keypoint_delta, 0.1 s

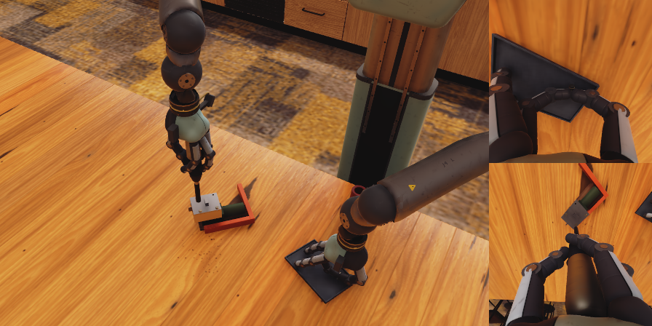R -121 685 733, -2 100 1, 89 2 -45, 25, tips 0 -9 144, 23 2 146, 0 34 146, -23 -1 145. L 220 913 579, -4 100 3, 84 5 -54, 0, tips 0 9 129, 23 -91 138, 0 -6 131, -23 -94 137. Base. Camera 1679, 0 69 73, 100 0 0

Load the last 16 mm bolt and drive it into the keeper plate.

R500499500514500493487500506t500519490i500499499m500473492r500500500 L500493499500500501500500501t500492495i500506503m500513491r500502501 B500500500
